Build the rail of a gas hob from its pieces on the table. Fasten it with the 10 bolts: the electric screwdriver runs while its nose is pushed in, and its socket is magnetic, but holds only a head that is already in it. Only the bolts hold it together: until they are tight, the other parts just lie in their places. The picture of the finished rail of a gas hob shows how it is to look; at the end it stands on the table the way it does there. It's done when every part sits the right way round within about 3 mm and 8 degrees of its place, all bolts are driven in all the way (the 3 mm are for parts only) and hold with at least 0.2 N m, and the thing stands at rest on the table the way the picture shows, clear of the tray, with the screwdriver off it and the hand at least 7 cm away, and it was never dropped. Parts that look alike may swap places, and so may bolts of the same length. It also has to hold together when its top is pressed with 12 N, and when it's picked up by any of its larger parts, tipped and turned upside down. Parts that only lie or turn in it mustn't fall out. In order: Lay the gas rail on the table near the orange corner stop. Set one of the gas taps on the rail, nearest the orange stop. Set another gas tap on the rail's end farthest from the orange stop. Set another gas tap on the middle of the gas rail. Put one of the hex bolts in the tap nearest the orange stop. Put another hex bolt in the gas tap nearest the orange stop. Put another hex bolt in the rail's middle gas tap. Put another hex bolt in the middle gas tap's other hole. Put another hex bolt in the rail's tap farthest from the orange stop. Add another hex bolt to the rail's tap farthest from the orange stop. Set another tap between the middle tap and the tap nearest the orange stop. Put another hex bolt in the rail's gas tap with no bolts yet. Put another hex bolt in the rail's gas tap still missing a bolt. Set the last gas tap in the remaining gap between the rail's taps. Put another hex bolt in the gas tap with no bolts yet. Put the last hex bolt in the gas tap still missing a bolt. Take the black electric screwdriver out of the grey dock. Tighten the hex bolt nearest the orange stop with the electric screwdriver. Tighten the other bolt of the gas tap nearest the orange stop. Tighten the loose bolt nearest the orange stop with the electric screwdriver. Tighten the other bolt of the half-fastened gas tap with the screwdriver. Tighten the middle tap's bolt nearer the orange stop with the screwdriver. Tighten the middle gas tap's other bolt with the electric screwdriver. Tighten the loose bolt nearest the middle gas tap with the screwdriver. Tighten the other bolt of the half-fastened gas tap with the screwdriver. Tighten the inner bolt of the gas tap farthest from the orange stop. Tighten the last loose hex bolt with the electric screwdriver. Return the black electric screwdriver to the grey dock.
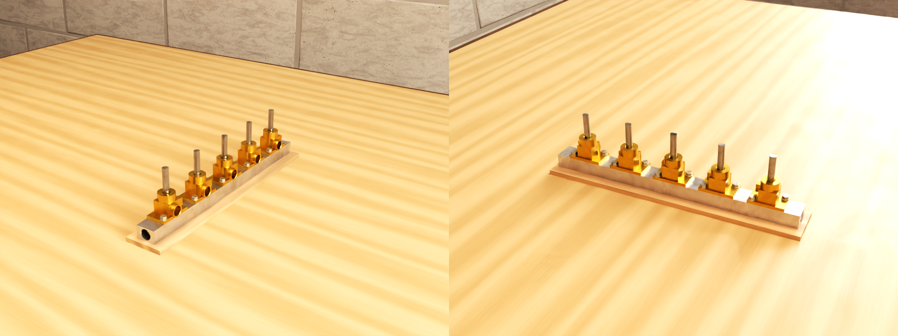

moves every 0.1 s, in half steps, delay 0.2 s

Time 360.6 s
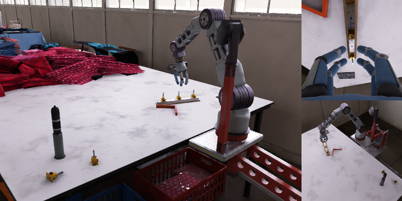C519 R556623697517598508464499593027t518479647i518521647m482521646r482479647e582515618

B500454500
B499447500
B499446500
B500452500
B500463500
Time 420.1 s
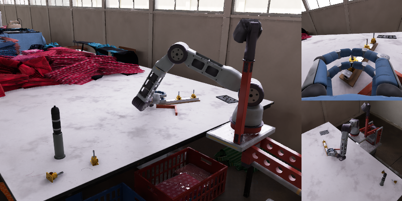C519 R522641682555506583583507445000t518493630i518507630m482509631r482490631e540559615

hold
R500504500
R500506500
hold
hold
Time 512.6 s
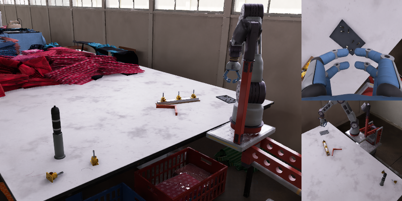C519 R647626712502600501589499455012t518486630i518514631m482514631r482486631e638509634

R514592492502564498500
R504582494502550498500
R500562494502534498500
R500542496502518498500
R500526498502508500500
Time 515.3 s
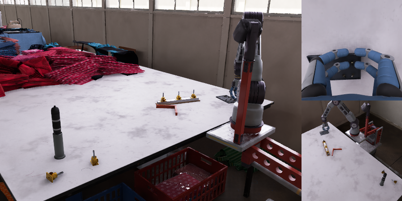C519 R657655710504600501537500407012t518486630i518514631m482514631r482486631e644519650

hold
hold
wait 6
Rt500503500i500498500m500497500r500503500
Rt500505500i500495500m500495500r500505500
Rm500495500r500505500
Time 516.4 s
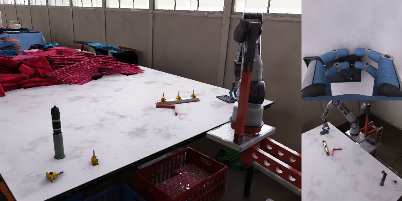C519 R657657710504600501537500407012t518486630i518514631m482514631r482486631e645520652

Rt500504501i500495500m500495500r500505500
Rt500503501i500495500m500494500r500505500
Rt500503500i500495500m500499499r500501499
R500500500t500499499i500499499m500498498r500502498
R500494500t500500498i500499498m500496497r500504497
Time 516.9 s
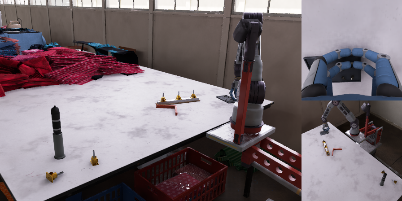C519 R657657710504600501537500407000t518493631i518508631m482510632r482491632e645520652

R500486500t500500499r500504498
R500478500i500499499
R500480500
R500488500
hold
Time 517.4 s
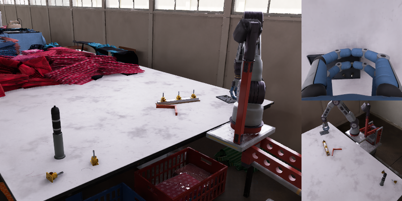C519 R657654710504600501537500407000t518492630i518507629m482510631r482490631e644518650

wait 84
R500498500
R498492502500494500500
R498486504502486498500
R498478506502480496500
R496472506502476496500
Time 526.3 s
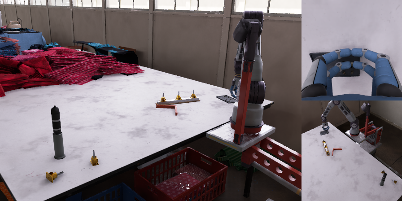C519 R657652710504600501540500408000t518492630i518507630m482510631r482490631e644517648

R492468506504470496500
R490468506504464494500
R484470506502462494500
R480472506502464494500
R474478505502464492500
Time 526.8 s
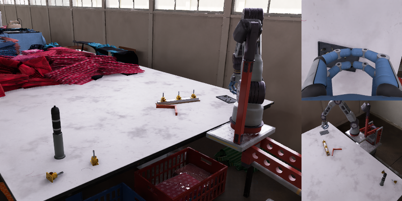C519 R655644712508600506563500422000t518492630i518507630m482510631r482490631e641514643

R470482505502462492500
R468486503502462492500
R466490503502464492500
R466492501502464492500
R466494501502464492500
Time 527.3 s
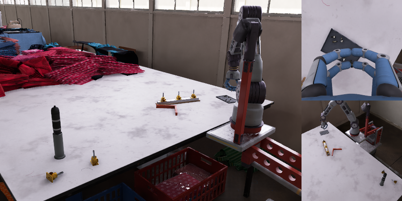C519 R648639713512599511585495448000t518492630i518507630m482510631r482490631e637511639

R466496501500464490500
R466498499500464490500
R466496499500464490500
R468496499500464490500
R468498499500464490500
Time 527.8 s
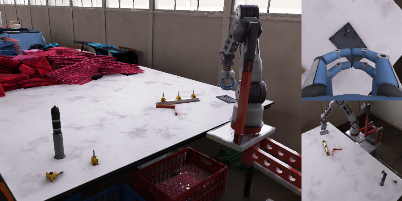C519 R639637713516597516597487480000t518492630i518507630m482510631r482490631e632510637

R468498497500464490500
R468500495498464488500
R468500495498464488500
R468500495498464488500
R468500495498466488500
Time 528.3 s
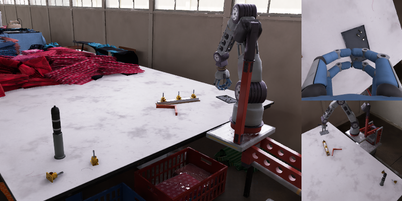C519 R630637712520596521596477513000t518492630i518507630m482510631r482490631e627509634

R468500493498466486500
R470500493498464486500
R472502493498464486500
R472502493498466486500
R472502491496466486500
